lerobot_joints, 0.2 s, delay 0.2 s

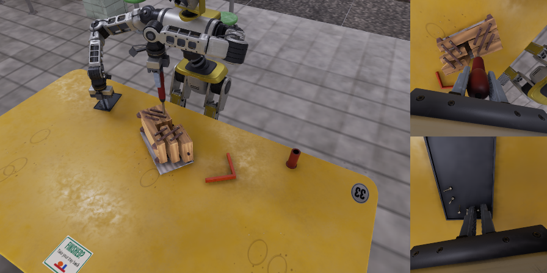R joints 47 68 -70 105 -110 74 -167, 381 -340 16, 0 0 -100, -41 91 0, 11. L joints 111 26 -87 97 -69 98 3, 410 69 336, 1 -1 -100, -94 -34 0, 34. Torso joints 398. Base. Camera 1148 668 1008, -60 -32 -73, -47 88 0
{"right_j1.pos": 47.2, "right_j2.pos": 68.1, "right_j3.pos": -70.2, "right_j4.pos": 105.3, "right_j5.pos": -110.5, "right_j6.pos": 74.5, "right_j7.pos": -167.0, "right_grip.pos": 10, "left_j1.pos": 111.1, "left_j2.pos": 26.4, "left_j3.pos": -87.4, "left_j4.pos": 97.1, "left_j5.pos": -69.5, "left_j6.pos": 98.2, "left_j7.pos": 2.6, "left_grip.pos": 31, "t1.pos": 397.6, "forward.pos": 0.0, "left.pos": 0.0, "turn_left.pos": 0.0}

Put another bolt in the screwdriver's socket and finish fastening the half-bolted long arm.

{"right_j1.pos": 47.0, "right_j2.pos": 68.0, "right_j3.pos": -70.3, "right_j4.pos": 105.0, "right_j5.pos": -110.6, "right_j6.pos": 74.3, "right_j7.pos": -167.1, "right_grip.pos": 8, "left_j1.pos": 110.8, "left_j2.pos": 26.2, "left_j3.pos": -87.5, "left_j4.pos": 97.1, "left_j5.pos": -69.6, "left_j6.pos": 98.1, "left_j7.pos": 2.7, "left_grip.pos": 0, "t1.pos": 397.6, "forward.pos": 0.1, "left.pos": 0.0, "turn_left.pos": 0.0}
